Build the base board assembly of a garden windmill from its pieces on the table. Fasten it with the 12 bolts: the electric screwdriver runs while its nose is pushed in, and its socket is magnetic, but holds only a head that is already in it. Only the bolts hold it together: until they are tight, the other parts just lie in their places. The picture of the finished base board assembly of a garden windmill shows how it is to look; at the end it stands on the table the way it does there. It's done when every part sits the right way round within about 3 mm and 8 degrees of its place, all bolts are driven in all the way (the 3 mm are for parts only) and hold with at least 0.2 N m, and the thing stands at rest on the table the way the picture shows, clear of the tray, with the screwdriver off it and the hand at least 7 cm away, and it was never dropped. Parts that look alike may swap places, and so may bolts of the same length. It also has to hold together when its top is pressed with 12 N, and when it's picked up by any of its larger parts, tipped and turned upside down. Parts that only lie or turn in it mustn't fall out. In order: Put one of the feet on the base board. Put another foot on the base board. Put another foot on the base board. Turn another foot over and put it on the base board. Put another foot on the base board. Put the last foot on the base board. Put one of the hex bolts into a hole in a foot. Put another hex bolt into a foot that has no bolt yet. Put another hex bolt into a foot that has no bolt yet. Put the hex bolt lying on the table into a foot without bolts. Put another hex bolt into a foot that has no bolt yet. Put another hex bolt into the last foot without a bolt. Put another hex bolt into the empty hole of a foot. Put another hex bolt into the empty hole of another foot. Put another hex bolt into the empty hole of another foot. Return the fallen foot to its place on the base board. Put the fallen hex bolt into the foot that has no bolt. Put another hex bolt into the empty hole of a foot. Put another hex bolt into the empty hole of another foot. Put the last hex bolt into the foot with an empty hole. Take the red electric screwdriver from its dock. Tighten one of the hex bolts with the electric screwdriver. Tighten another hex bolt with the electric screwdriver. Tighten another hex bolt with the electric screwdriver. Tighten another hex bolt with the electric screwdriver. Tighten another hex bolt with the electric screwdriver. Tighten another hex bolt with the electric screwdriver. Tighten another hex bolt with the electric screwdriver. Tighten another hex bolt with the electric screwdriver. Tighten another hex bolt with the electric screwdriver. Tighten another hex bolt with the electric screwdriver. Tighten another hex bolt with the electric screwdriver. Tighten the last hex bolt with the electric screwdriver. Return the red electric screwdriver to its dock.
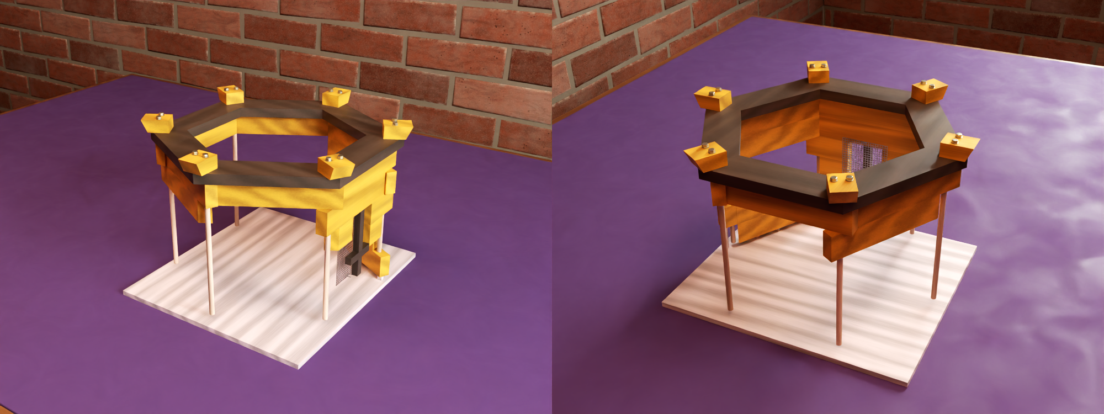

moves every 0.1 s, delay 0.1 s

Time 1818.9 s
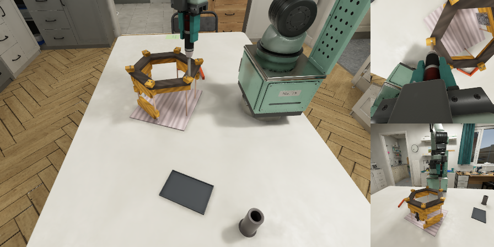C546 R504563402501600499425501566029e570462425

hold
R500504500
hold
R500504500
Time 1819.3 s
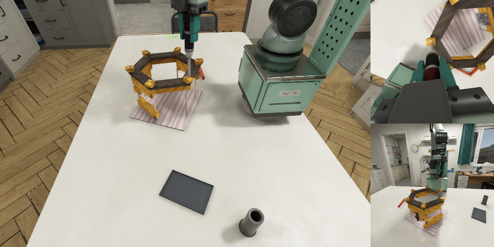C546 R504563402501600499425501566029e570462425

hold
R500504500
hold
R500504500
